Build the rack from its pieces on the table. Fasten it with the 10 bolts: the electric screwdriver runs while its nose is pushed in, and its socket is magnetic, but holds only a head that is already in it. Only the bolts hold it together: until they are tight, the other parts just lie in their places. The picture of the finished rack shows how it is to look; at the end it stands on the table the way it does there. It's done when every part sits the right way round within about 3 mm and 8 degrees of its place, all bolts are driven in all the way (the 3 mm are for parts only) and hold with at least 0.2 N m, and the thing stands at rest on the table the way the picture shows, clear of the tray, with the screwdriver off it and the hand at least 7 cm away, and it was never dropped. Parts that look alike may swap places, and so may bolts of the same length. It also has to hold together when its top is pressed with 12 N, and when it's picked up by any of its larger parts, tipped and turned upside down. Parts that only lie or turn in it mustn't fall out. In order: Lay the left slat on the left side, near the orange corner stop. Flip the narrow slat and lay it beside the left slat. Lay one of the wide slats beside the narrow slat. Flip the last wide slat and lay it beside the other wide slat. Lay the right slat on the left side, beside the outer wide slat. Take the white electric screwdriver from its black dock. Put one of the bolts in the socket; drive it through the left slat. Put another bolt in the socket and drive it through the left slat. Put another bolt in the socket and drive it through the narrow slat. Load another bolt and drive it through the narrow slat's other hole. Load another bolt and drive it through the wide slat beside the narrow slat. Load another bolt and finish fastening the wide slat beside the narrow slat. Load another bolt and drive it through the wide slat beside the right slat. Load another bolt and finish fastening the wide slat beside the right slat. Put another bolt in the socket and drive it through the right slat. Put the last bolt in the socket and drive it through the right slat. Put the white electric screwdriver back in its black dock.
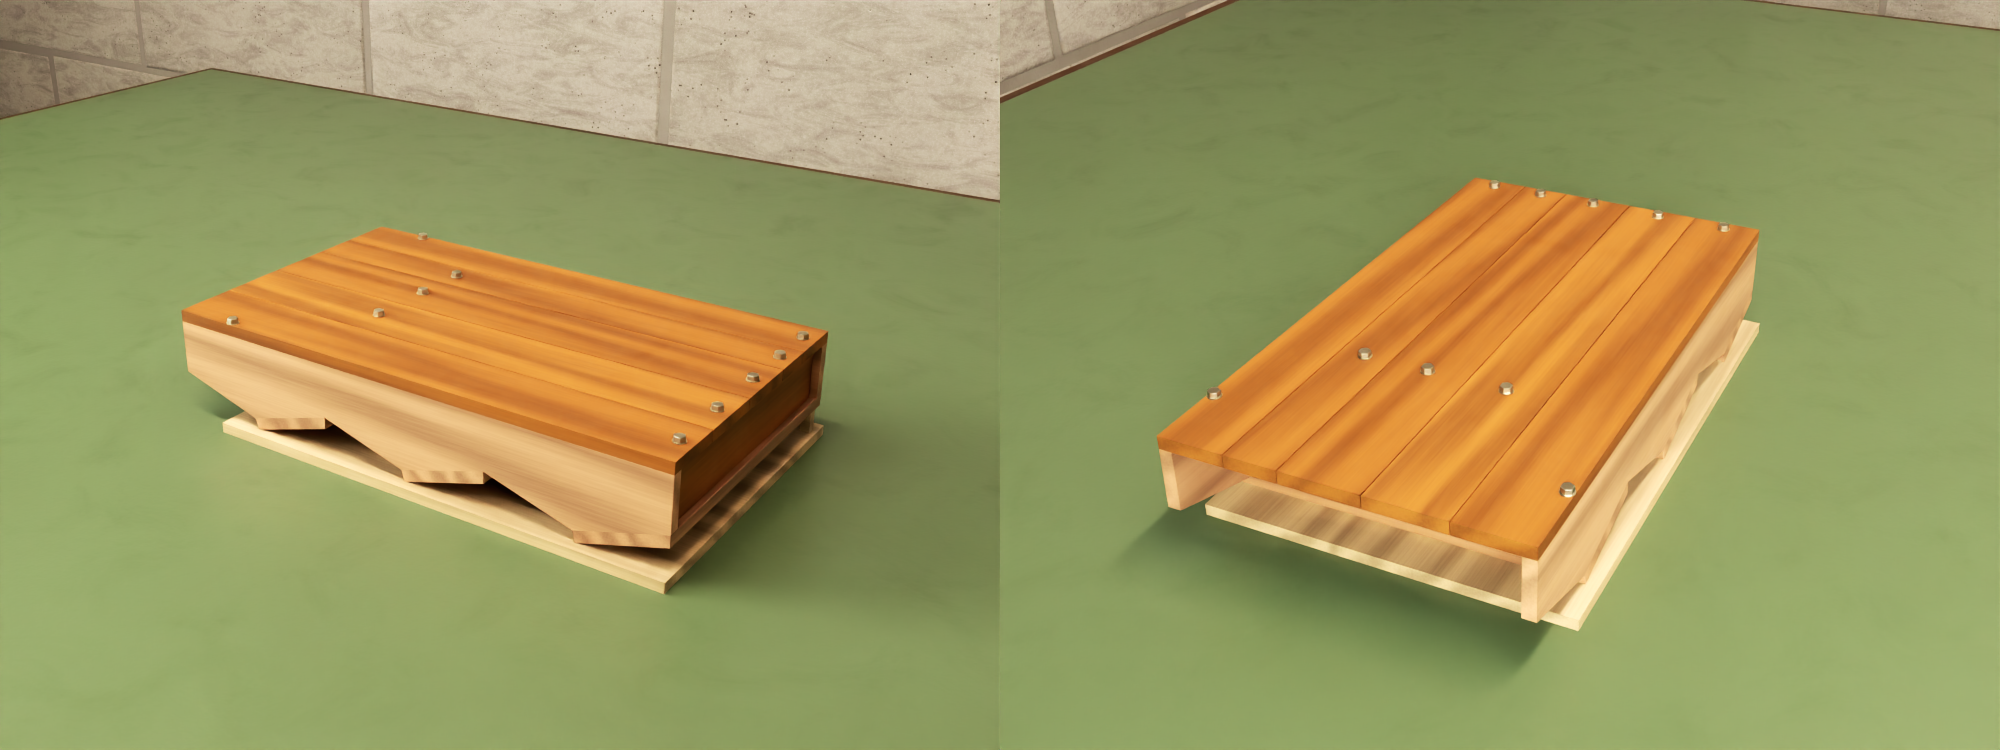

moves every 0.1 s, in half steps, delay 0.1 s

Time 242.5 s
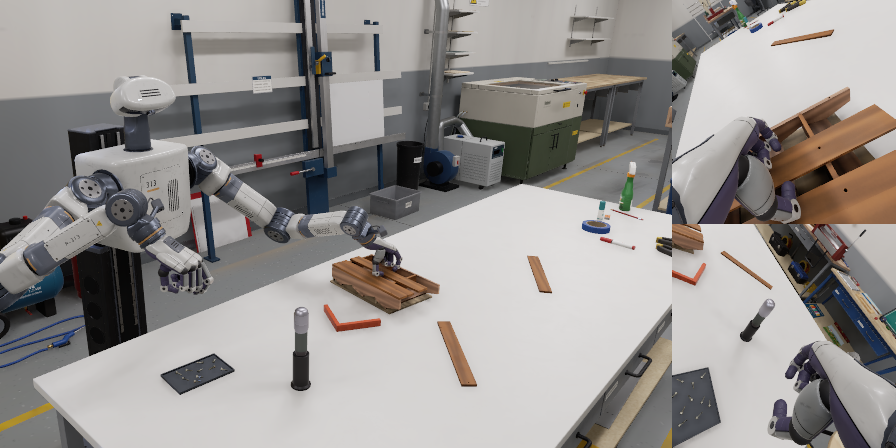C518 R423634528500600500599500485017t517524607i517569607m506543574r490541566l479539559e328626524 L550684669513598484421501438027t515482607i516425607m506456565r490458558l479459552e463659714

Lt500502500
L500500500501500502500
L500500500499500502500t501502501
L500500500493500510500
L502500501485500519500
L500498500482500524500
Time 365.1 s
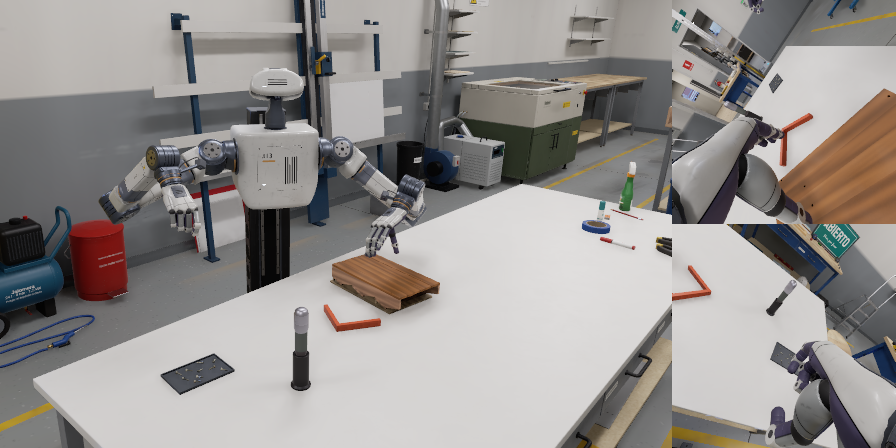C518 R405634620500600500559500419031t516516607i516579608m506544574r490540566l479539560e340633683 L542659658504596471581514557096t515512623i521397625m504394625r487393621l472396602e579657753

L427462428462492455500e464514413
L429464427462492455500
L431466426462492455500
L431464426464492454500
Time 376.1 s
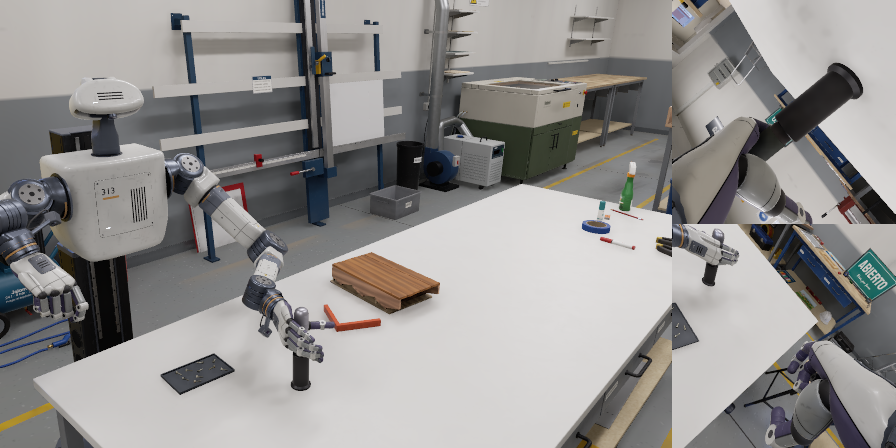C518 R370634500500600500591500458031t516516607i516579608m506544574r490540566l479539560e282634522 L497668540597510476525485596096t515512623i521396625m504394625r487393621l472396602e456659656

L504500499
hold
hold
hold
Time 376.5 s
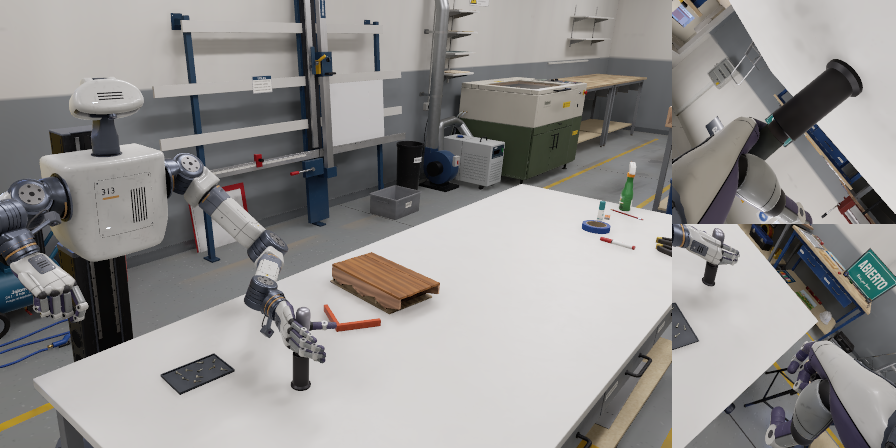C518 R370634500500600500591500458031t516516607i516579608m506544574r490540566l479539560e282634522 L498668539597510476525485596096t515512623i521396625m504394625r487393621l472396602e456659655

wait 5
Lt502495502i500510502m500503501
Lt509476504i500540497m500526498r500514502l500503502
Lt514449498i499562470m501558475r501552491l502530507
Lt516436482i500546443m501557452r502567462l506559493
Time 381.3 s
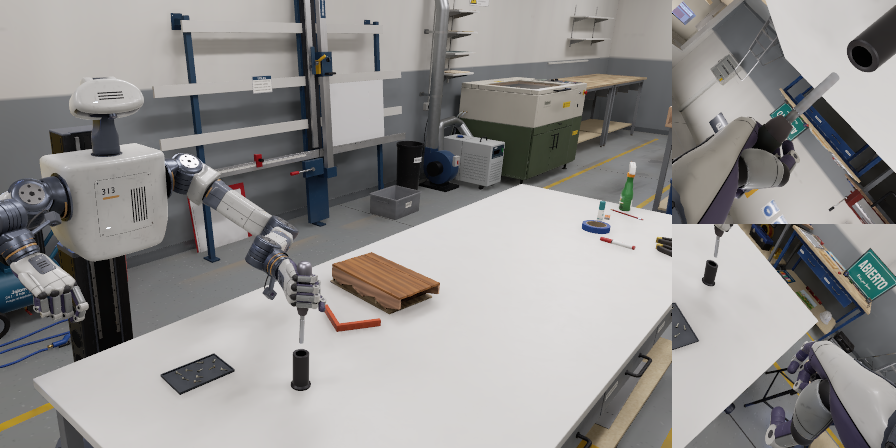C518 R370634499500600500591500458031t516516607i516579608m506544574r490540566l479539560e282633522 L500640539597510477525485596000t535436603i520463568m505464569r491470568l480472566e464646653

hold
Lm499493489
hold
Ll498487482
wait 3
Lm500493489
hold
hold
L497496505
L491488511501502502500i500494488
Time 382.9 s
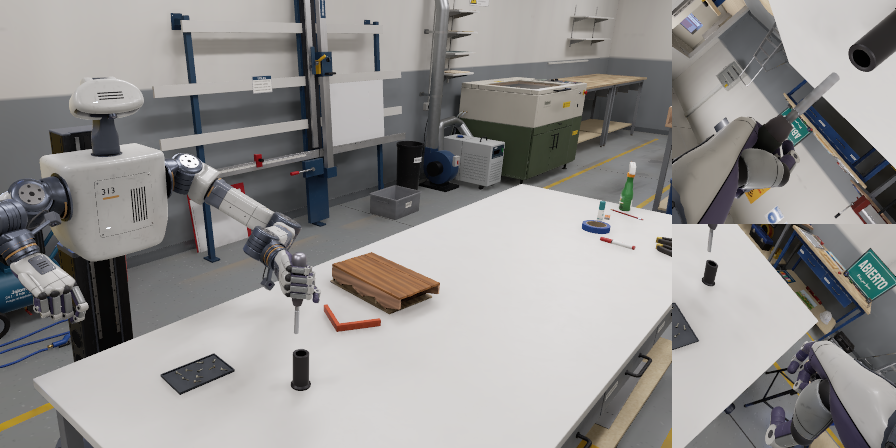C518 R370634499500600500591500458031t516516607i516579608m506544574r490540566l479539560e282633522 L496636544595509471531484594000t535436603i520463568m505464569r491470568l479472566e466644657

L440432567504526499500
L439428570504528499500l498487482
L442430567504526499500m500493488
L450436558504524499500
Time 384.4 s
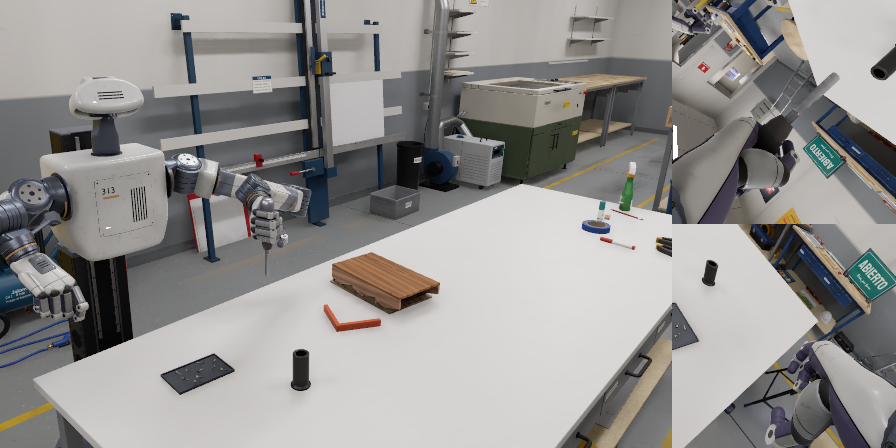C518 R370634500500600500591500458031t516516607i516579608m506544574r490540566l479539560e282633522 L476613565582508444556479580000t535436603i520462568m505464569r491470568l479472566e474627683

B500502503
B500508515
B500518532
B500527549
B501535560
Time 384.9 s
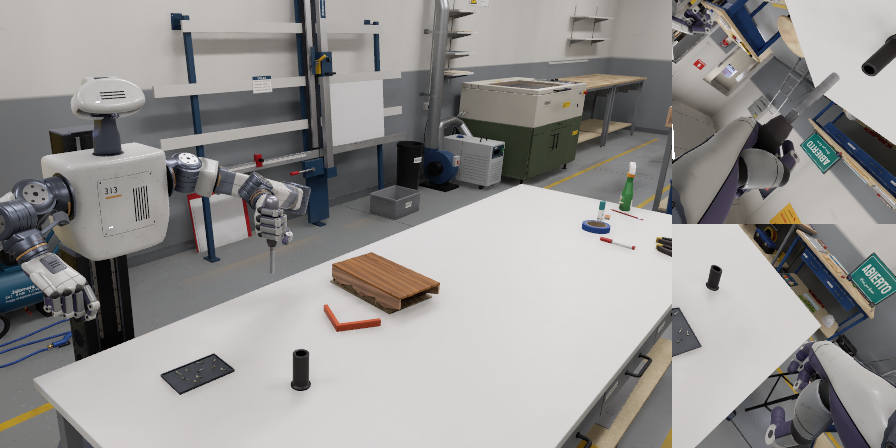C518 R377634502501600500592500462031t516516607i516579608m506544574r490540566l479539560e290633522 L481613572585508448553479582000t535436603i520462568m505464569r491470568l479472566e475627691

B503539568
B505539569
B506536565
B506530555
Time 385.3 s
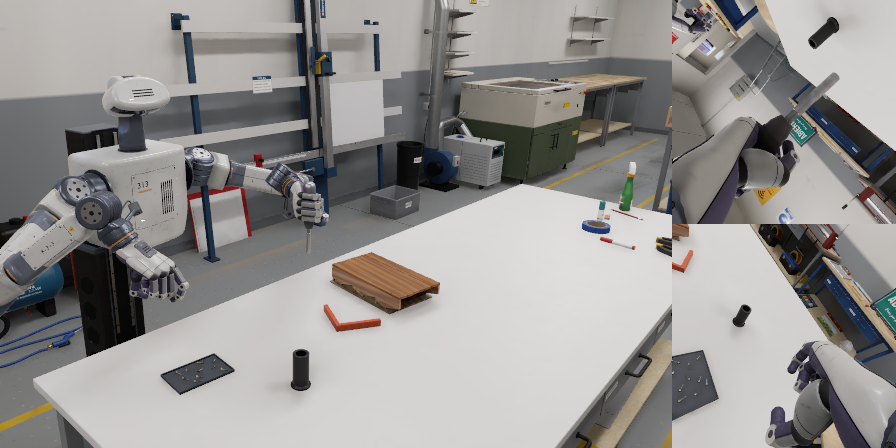C518 R416634523500600500598500480031t516516607i516579608m506544574r490540566l479539560e325633525 L505613611593508464537479591000t535436603i520462568m505464569r491470568l479472566e476627726

B506522541
B504512524
Li500494488
Lr499491479
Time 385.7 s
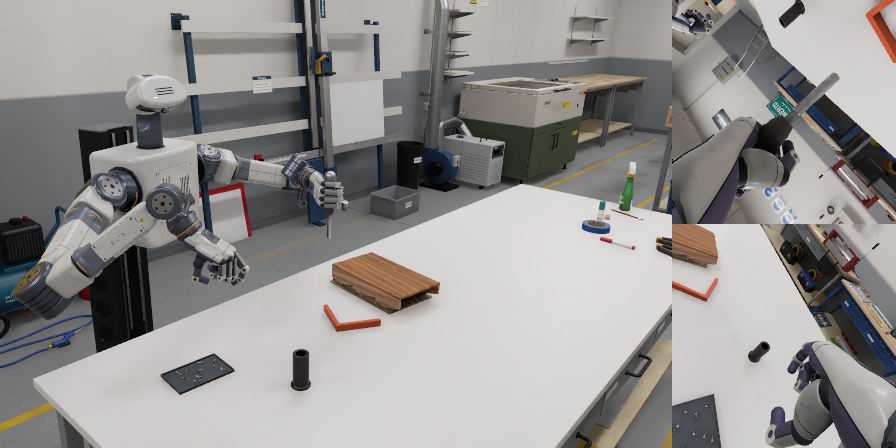C518 R440634540500600499600500492031t516516607i516579608m506544574r490540566l479539560e350633530 L517613639597508476525480595000t535436603i520462568m505464569r491470568l479472566e474627749

Lm500493488
hold
hold
hold
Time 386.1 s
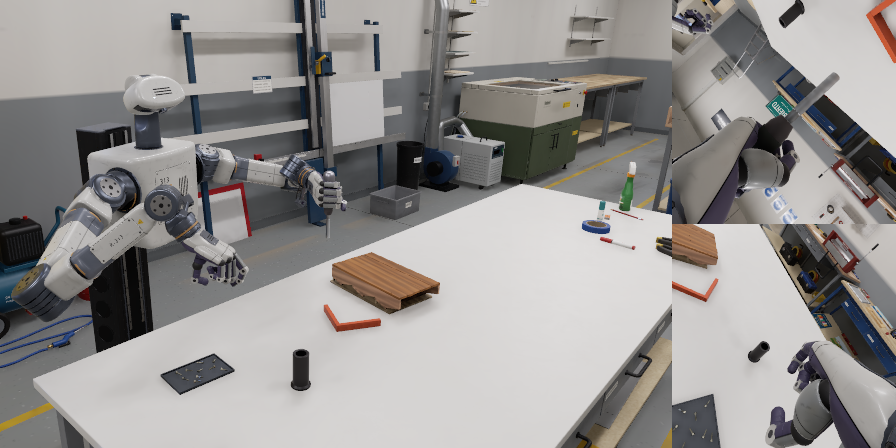C518 R439634539500600500600500492031t516516607i516579608m506544574r490540566l479539560e349633530 L516613637597508476525479595000t535436603i520462568m506464569r491470568l479472566e474627748

Ll498487483
hold
hold
hold
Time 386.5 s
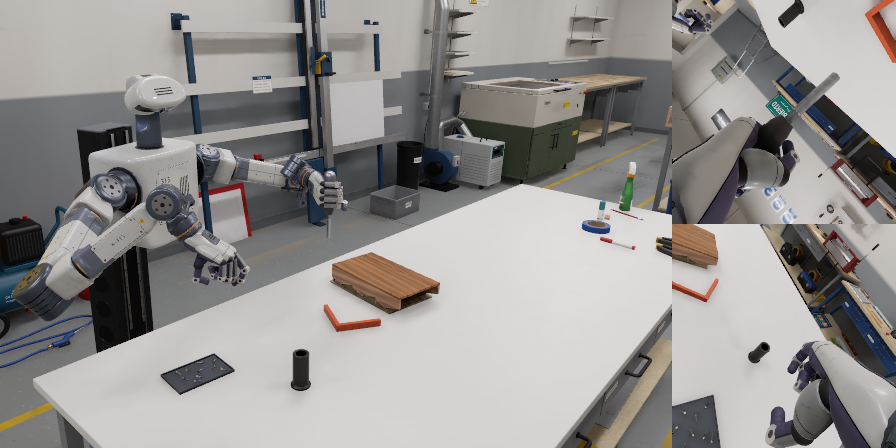C518 R439634539500600500600500492031t516516607i516579608m506544574r490540566l479539560e349633530 L516613637597508476525479595000t535436603i520462568m506464569r491470568l479471566e474627748

hold
Ll498488482
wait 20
Lr498491480
hold
hold
hold
Lr499491480
hold
hold
Lm499493489
Ll498488481
hold
hold
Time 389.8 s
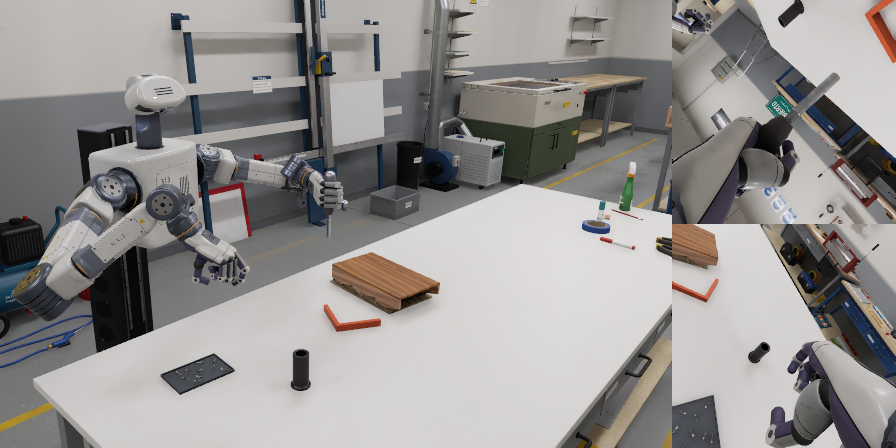C518 R439634539500600500600500492031t516516607i516579608m506544574r490540566l479539560e349633530 L516613638597508476525479595000t535436603i520462568m505464569r491470568l479472566e474627748

hold
hold
hold
hold
hold
hold
Lr499491480
hold
Li499493489
hold
Lm500493488
hold
hold
Li500494489
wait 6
Li501494489
Ll498488482
hold
hold
hold
hold
hold
R498502501500496500500 Li500494489
R497506503500490500500 Lr500491480
R496514507502480499500
R493522512502466499500
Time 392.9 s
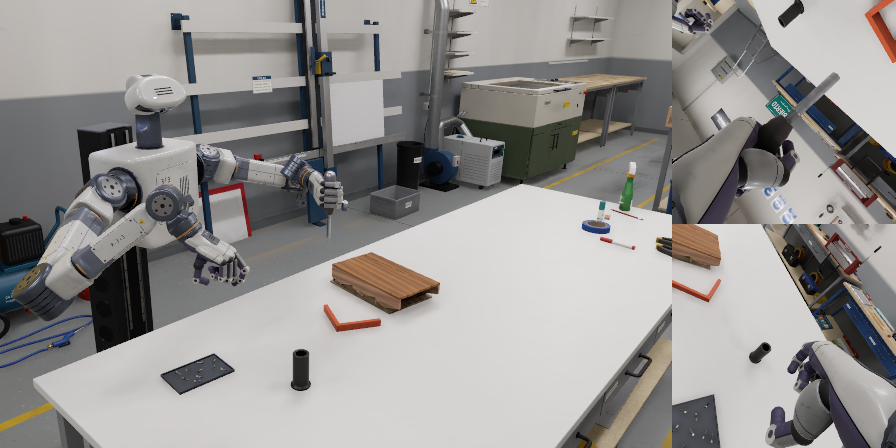C518 R439635540500600500600500497031t516516607i516579608m506544574r490540566l479539560e348634530 L517613638597508476525479595000t535436603i520462568m505464569r492470568l479472566e474627748

R492530515502452499500
R490538517502440499500 Lr498491480
R489542520504434499500
R490544522504430499500
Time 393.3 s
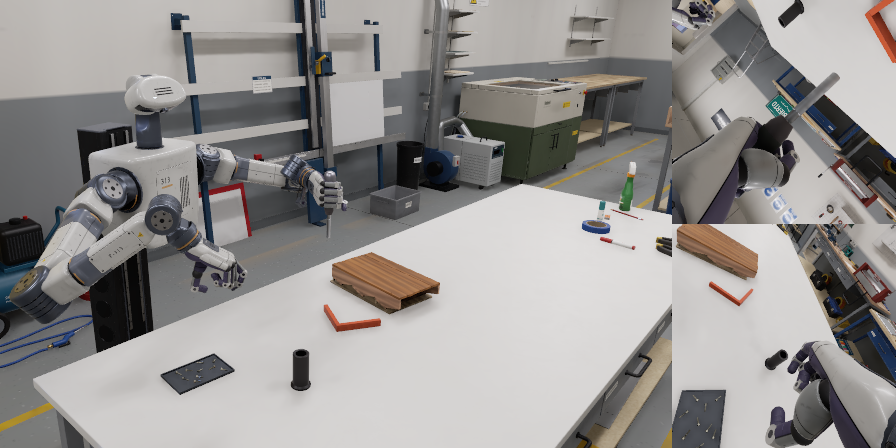C518 R438640543500600501597500525031t516516607i516579608m506544574r490540566l479539560e347636531 L516613638597508476525479595000t535436603i520462568m505464569r492470567l479472566e474627748

R490544522504430499500
R490544524502432499500 Li499493489
R490544522502430501500 Lr497491480
R490544522502430501500
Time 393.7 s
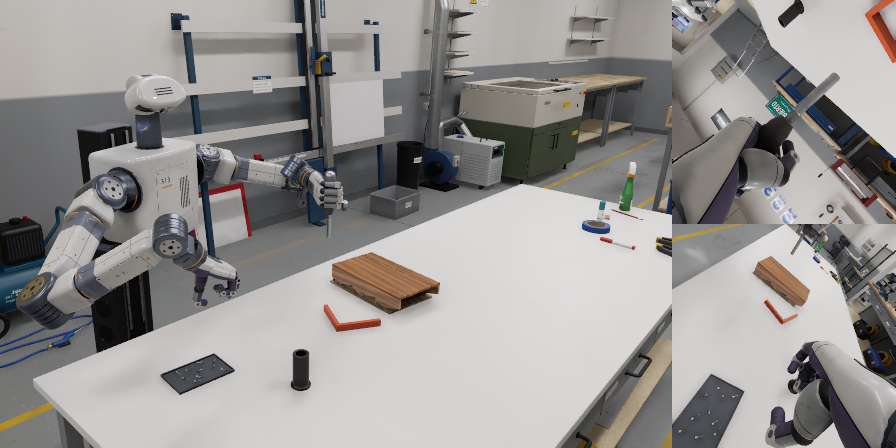C518 R436649547500600503575498566031t516516607i516579608m506544574r490540566l479539560e350640533 L516613638597508476525479595000t535436603i520462568m505464569r492470568l479472566e474627748

R493544519502430501500e542512507
R493544519502432501500e534490496
R494540514502432501500e532470487
R493542512503430503500e533464484 Li500494489
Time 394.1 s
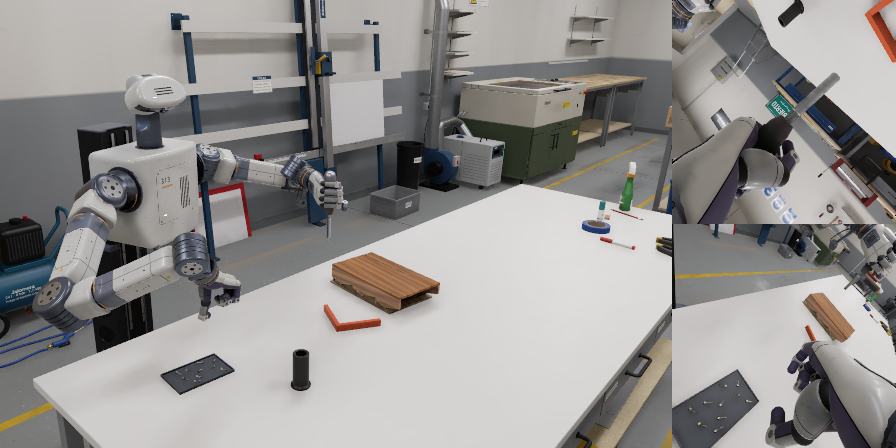C518 R434657551497600504537497593031t516516607i516579608m506544574r490540566l479539560e357642534 L517613638597508476525479595000t535436603i520462568m505464569r491470568l479472566e474627748

R495540510501432504500e538466489
R495542512501432502500e541468492 Lm500493489
R496540514501432502500e544468495 Lr499491481
R494542514501430502500e547468497
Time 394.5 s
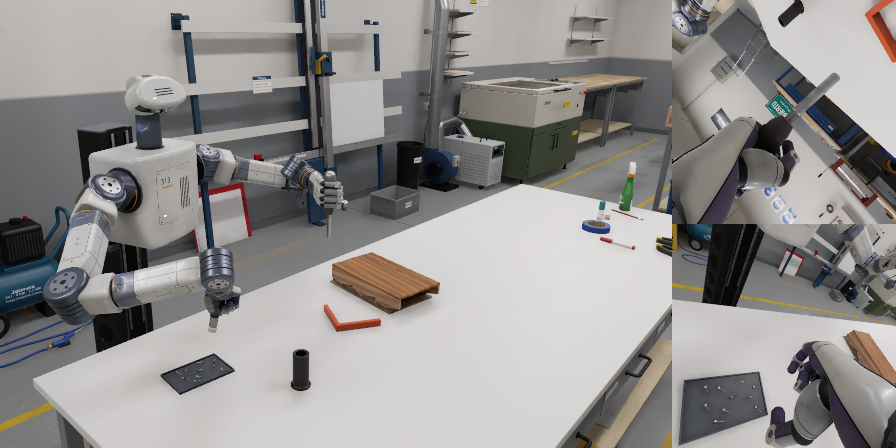C518 R433665553493600503491497600031t516516607i516579608m506544574r490540566l479539560e364636531 L517613638597508476525479595000t535436603i520462568m505464569r491470568l479472566e474627748

R494540514501432504500e548470499 Li501494489
R493542512501434504500e544474502
R495544510501442502500e538480503
R496546507501454502500e531486506
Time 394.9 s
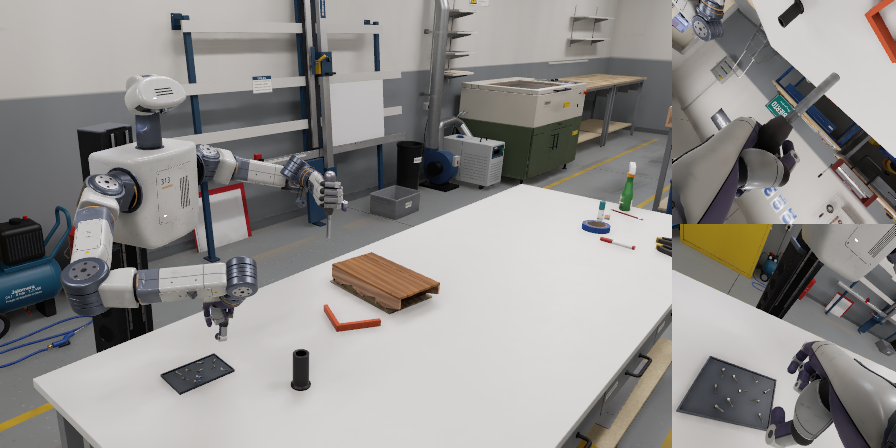C518 R431675556490600500443495582031t516516607i516579608m506544574r490540566l479539560e375629531 L517613638597508476525479595000t535436603i520462568m506464569r491470568l479472566e474627748

R497552505498468501500t501509499i501489500e524492503
R499554504498484501500t501511499i501488500e518494503
R500554500500494500500t501511499i501488500
R499546498500498500500t500507500i501489500
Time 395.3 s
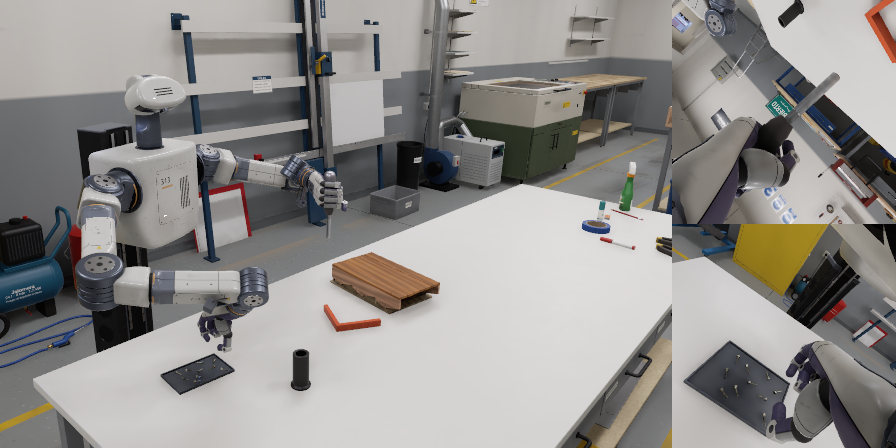C518 R431684557490599497429495570019t517523607i517570608m506544574r490540566l479539560e378628532 L516613638597508476525479595000t535436603i520462568m506464569r491470568l479472566e474627748

R500538500i501495500 Li500494489
R501528502t501505500i501495500
R500518500t500505500i500499500
R500508500t500499499i501494498m500500499r500500499l500501499
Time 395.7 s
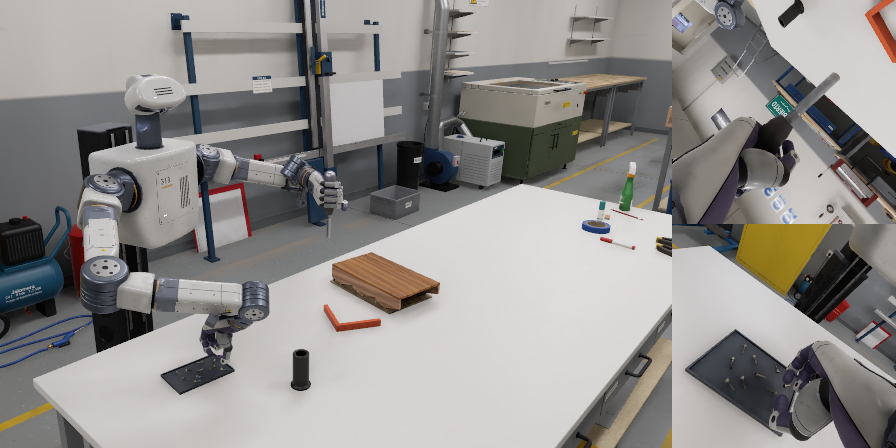C518 R431691557490599497428495569007t517531607i518561608m506544574r490540566l479539560e379630533 L516613638597508476525479595000t535436603i520462568m506464569r491470568l479472566e474627748

Rt501504496i502489495m500500497r500500497l500500498 Lm499493489r499491481
Rt502511493i503485491m500500497l500500497
Rt502513493i502489493m500500497r500500497
Rt499498503i498509505m500500502r500500502l500500502
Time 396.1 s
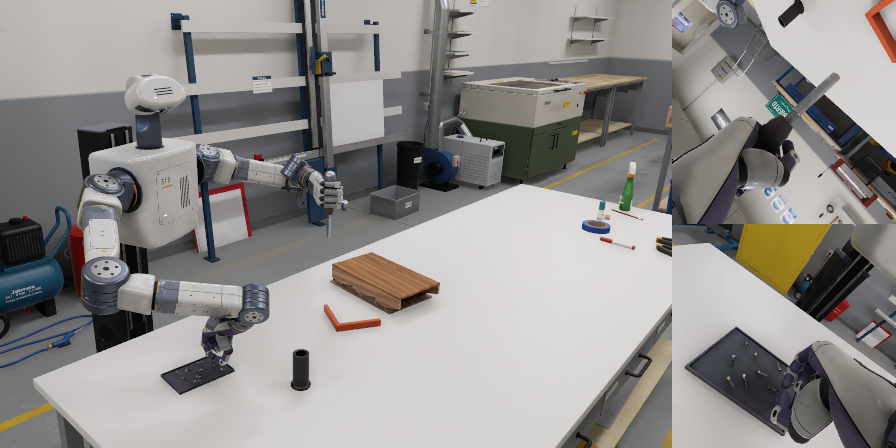C518 R431693557490599497428495569000t518537603i520550603m506544572r490540564l479539558e379631533 L516613638597508476525479595000t535436603i520462568m505464569r491470568l479472566e474627748

Rt499497503m500500502r500500502l500500502
Rt499497503m500500502
Rm500500502r500500501l500500501
hold
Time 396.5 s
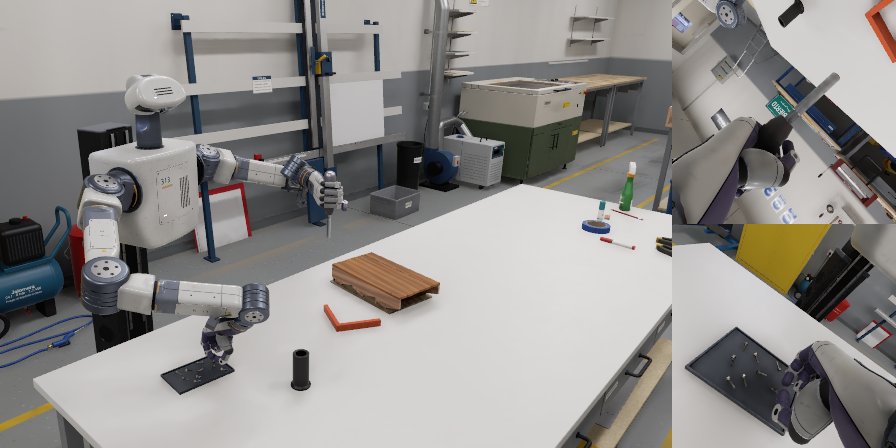C518 R431693557490599497428495569000t518536605i518558608m506544573r490540565l479539559e379631533 L516613638597508476525479595000t535436603i520462568m505464569r491470568l479472566e474627748

hold
hold
hold
Li499494489
hold
hold
hold
Lm500493488
Ll499488482
Li500494489
hold
hold
hold
Ll498488482
hold
Li501494489
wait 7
Li500494489
hold
R498502501
R498504499500502500500e499494498
R497508497500504500500
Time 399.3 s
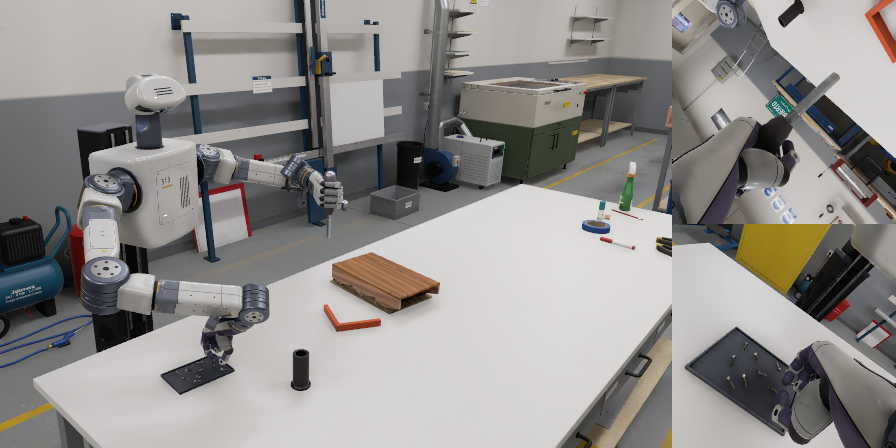C518 R431693557490599497428495569000t518535606i518558608m507543575r490540566l479539560e379631533 L516613638597508476525479595000t535436603i520462568m505464569r491470568l479472566e474627748

R495510497500506500500
R494512500500506500500
R494510500500506500500
R496510499500506500500
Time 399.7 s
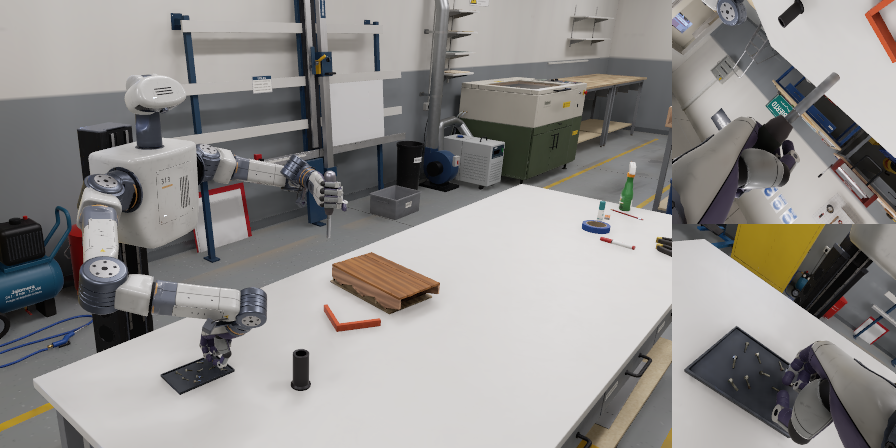C518 R430695556490599497431495572000t518535606i518558608m507543575r490540566l479539560e378630533 L516613638597508476525479595000t535436603i520462568m505464569r491470568l479472566e474627748

R496510499500506500500
R496510499
R495510497500504500500
R498510499
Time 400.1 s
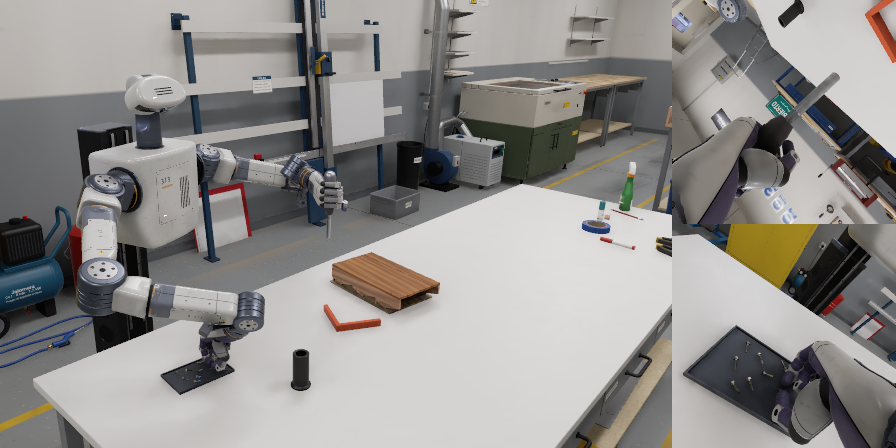C518 R429697556490599498433495574000t518535606i518558608m507543575r490540566l479539560e377631533 L516613638597508476525479595000t535436603i520462568m505464569r491470568l479472566e474627748

R500508500
R501508502
R501508502
R501508502 Lm500493489
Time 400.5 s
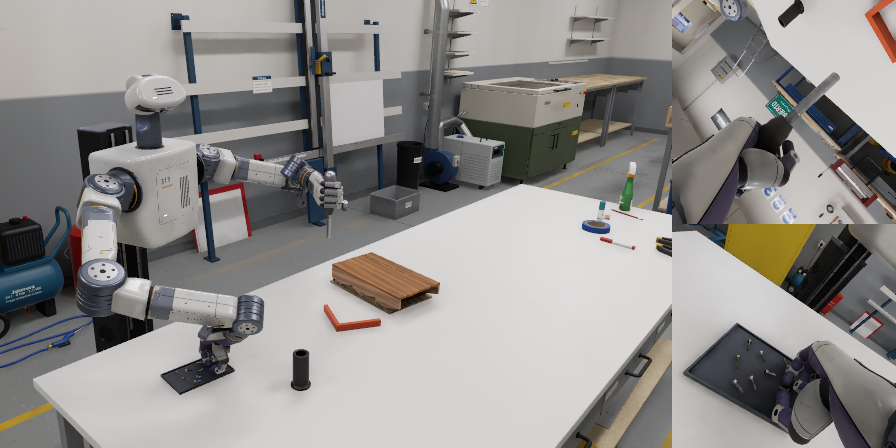C518 R429698556490599498434495575000t518536606i518558608m507543575r490540566l479539560e377632533 L517613638597508476525479595000t535436603i520462568m505464569r491470568l479472566e474627748

R500500500
hold
Rt500499501 Li499494489
hold
Rt500499501
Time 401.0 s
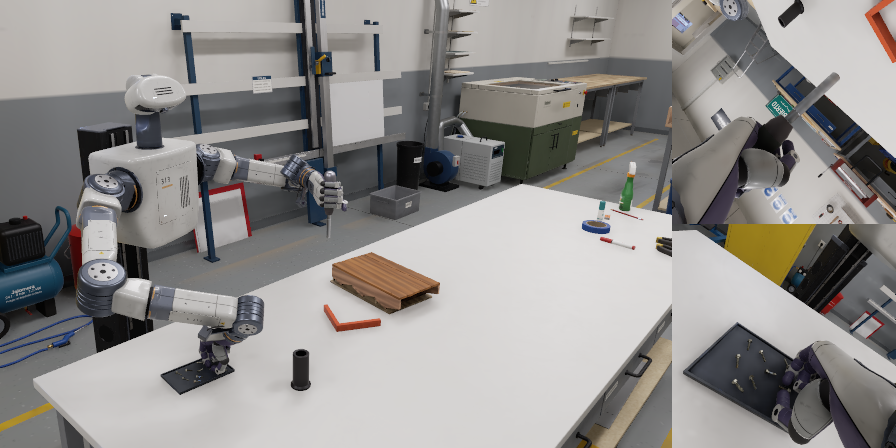C518 R429699556490599498434495575000t518536606i518558608m507543575r490540566l479539560e377632533 L516613638597508476525479595000t535436603i520462568m506464569r491470568l479472566e474627748

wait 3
Li500494489
Ri500499500
Rt500501500i500498499m500500499
R500502500t500504499i501496498m500500497r500500498l500500498
R500504500t500506497i501494497m500500497r500500497l500500497 Lm499493489
Rm500500497l501500497
Rt500503499m500500497r500500497l501500497
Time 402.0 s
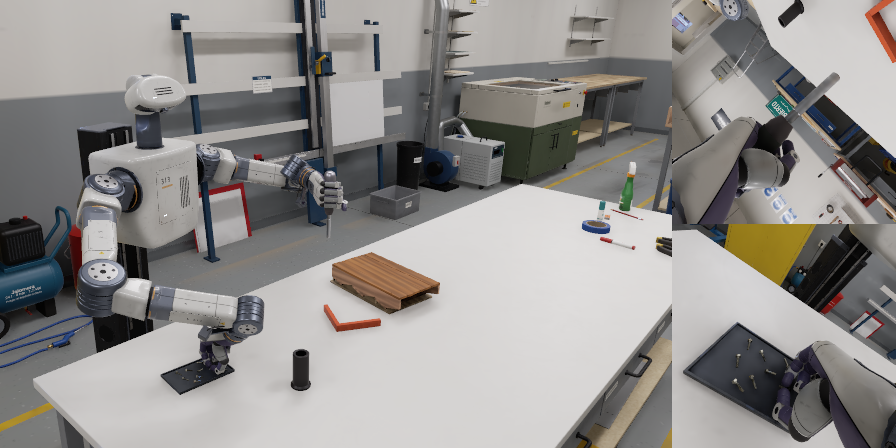C518 R429699556490599498434495575000t518539605i519554606m507543572r490540564l479539558e377632533 L516613638597508476525479595000t535436603i520462568m505464569r491470568l479472566e474627748

R499502502i501497499m500500497r500500497 Li501494489
Rm500500497l500500498 Ll498488482
R498504501t501503499i501496499m500500497r500500497l500500498
Rm500500497l500500498
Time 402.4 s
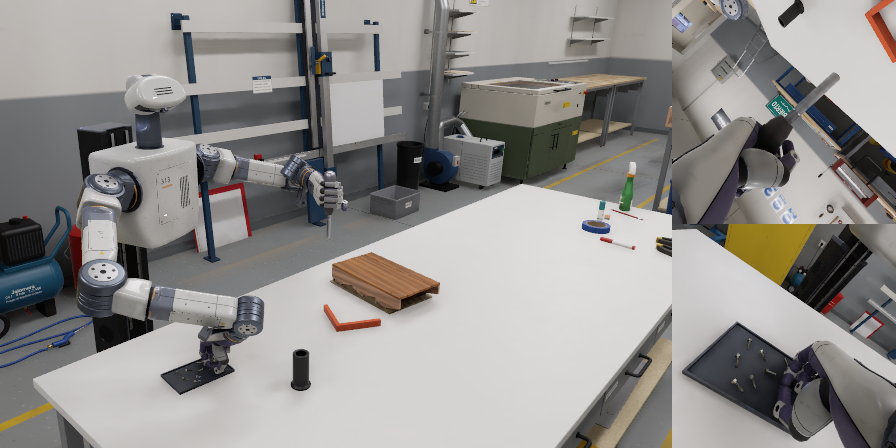C518 R429699556490599498434495575000t518540605i520554606m507543568r491540561l480539555e377632533 L516613638597508476525479595000t535436603i520462568m505464569r491470568l479472566e474627748

Rt500504498m500500497r500501497l500501498
Ri500496498m500500497
Rm500501498l500501499
Rt501504499r499501499l500501499
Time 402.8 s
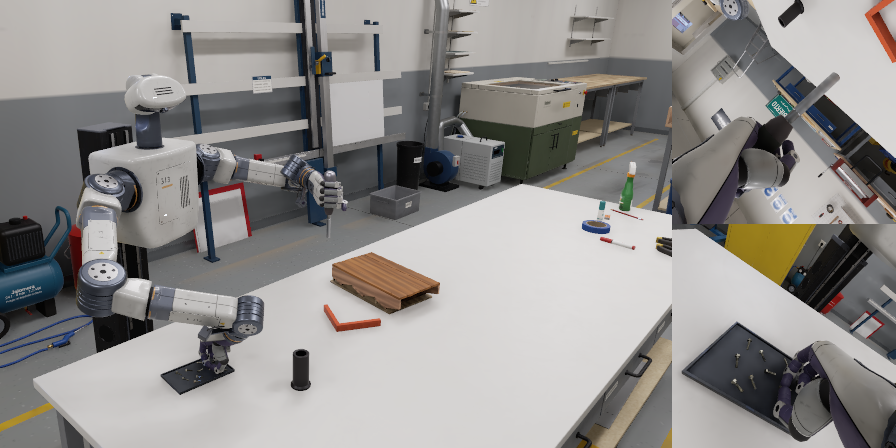C518 R429699556490599498434495575000t518540605i520553606m507544564r491541557l479540552e377632533 L516613638597508476525479595000t535436603i520462568m505464569r491470568l479472566e474627748

Rm500501499
Rr499501499l500501499
Rr500501499 Li500494489
Rl500501500 Lm500493488
Re488552516
Rr500501500
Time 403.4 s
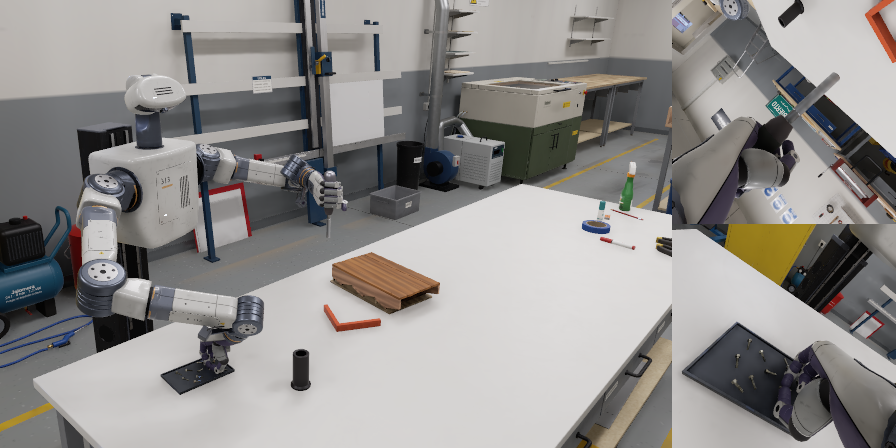C518 R429699556490599498434495575000t518540605i519553607m507545563r490542556l479542551e377632533 L516613638597508476525479595000t535436603i520462568m505464569r491470568l479472566e474627748

hold
hold
R499506498500500500500
R499504498t501503499i501497499 L499498496
R499502498t500502499e501492498 L497496490
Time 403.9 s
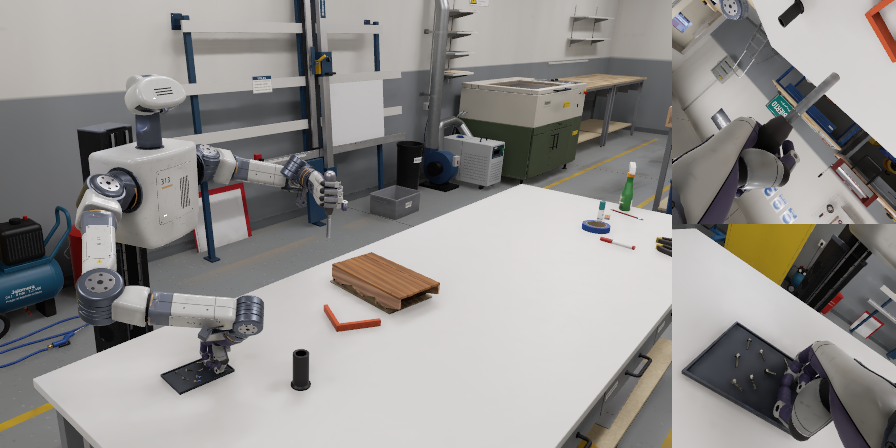C518 R429699556490599498434495575000t518540605i519554607m507545563r490543556l478542551e375639535 L516613638597508476525479595000t535436603i520462568m505464569r491470568l479472566e474627748

R499496498i500498499 L495494483499502502500
R498488499t500501500m500500501e500480492 L491492478499504504500
R498472501r500500501 L488490472497504505500
R500458500m500500502r500499501l500499501e499470488 L486486467497504505500
